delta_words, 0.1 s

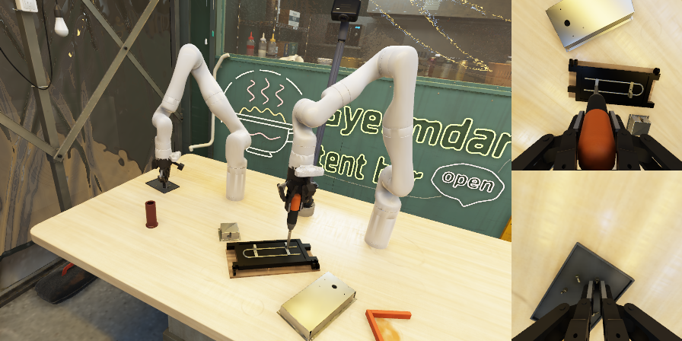R -390 696 1287, 0 100 0, -3 0 -100, 8. L 170 498 840, 0 100 0, -96 0 -29, 35. Camera 1484, 3 42 91, 100 -8 0

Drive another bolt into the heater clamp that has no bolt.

R down 2 tipaway 0 open 1 L down 4 tipaway 0 close 10
